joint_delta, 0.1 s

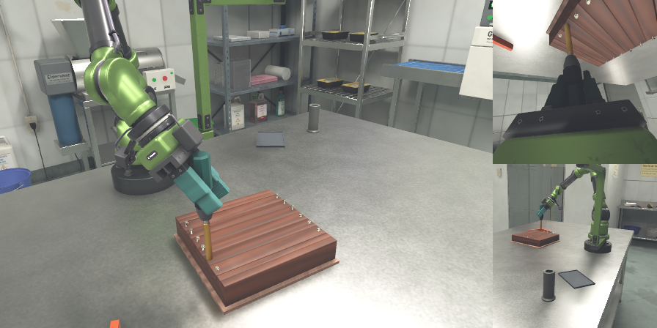R joints 48 19 28 111 29 47 -104, 451 -66 169, 48 40 -78, -64 77 0, 33. Camera 847 -312 432, -72 56 -41, 62 78 -2

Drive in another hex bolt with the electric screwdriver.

R502505502505508491493467
